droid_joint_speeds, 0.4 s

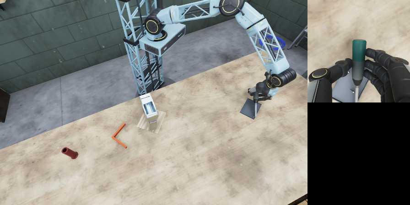R joints -13 66 -26 67 45 67 -49, 870 67 68, -14 29 -95, 91 42 0, 25, tips 0 -26 175, 30 23 178, 0 23 178, -30 23 178. Torso joints 527. Base. Camera 770 -830 970, -42 39 -82, 78 62 -10

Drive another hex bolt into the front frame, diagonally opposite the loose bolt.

[0.00, -0.05, 0.04, 0.14, -0.06, -0.05, -0.20, 0.93, 0.000, 0.000, 0.000, 0.000, 0.000, 0.000, 0.000, 0.000, 0.000, 0.000, 0.000, 0.000, 0.000, 0.000, 0.000, 0.000]
